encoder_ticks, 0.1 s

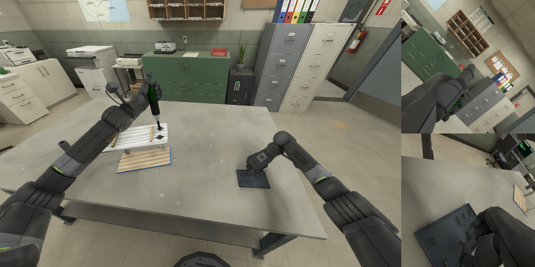R joints 57 28 -48 55 89 -93 -103, 516 -203 777, 6 4 -100, -48 88 0, 3, tips 18 34 107, 18 60 108, 6 43 74, -10 40 66, -21 40 59. L joints 47 50 -31 102 30 -20 119, 626 228 1160, 54 -84 5, -83 -54 -12, 0, tips 66 -95 80, 22 -44 80, 5 -41 79, -11 -38 77, -29 -46 78. Torso joints 279. Base. Head 7 38. Camera 103 11 1378, 75 10 -65, 13 -99 -1
2696,2365,1496,2675,3062,987,871,3,18,34,107,18,60,108,6,43,74,-10,40,66,-21,40,59,2578,2621,1693,3213,2385,1818,3398,0,66,-95,80,22,-44,80,5,-41,79,-11,-38,77,-29,-46,78,279,0,0,2048,2132,2477

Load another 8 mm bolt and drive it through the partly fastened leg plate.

2684,2364,1496,2667,3058,997,857,3,18,34,107,18,60,107,6,44,74,-10,41,66,-21,40,59,2565,2611,1702,3208,2376,1824,3404,1,64,-96,80,22,-44,75,6,-43,74,-11,-39,73,-29,-46,76,278,0,0,2048,2132,2477
